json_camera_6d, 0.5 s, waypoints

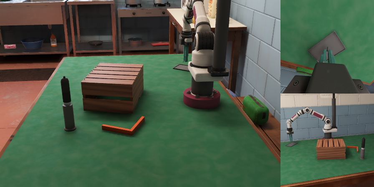R 279 -209 1929, 1 92 39, -29 -37 88, 6. Camera 1376, -2 -92 -39
{"arm": {"position": [0.279, -0.209, 1.929], "rotation": [-0.958, 0.123, -0.258, -0.285, -0.371, 0.884], "gripper": 0.006}}

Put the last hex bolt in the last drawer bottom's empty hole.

{"arm": {"position": [0.209, -0.226, 1.876], "rotation": [-0.921, 0.048, 0.387, 0.343, -0.372, 0.863], "gripper": 0.000}}
